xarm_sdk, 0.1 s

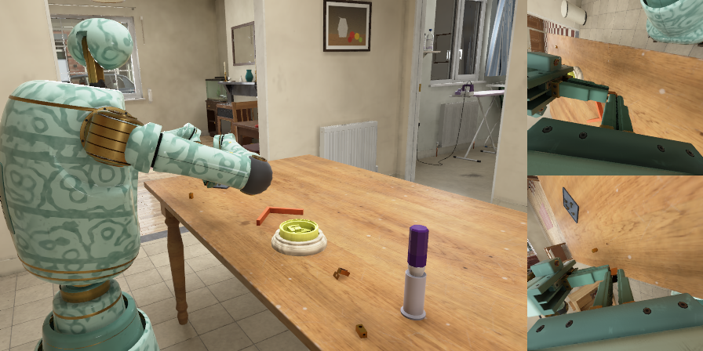R 438 127 122, -1 71 -71, 0 -71 -71, 10. L 441 160 119, -1 -71 -71, 0 71 -71, 1. Base. Camera -36 -1077 486, 48 84 -26, 86 -51 -4
right.set_servo_cartesian([437.9, 126.7, 122.4, -134.9, 0.4, 0.3])
right.set_gripper_position(79)
left.set_servo_cartesian([440.9, 160.2, 118.8, -134.9, -0.2, 179.8])
left.set_gripper_position(8)
base.move(0.0, 0.0, 0.0)

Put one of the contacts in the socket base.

right.set_servo_cartesian([437.7, 126.5, 122.8, -134.8, 0.3, 0.3])
right.set_gripper_position(57)
left.set_servo_cartesian([441.4, 160.2, 118.3, -135.3, 0.1, 179.8])
left.set_gripper_position(117)
base.move(-0.1, 0.0, 0.0)
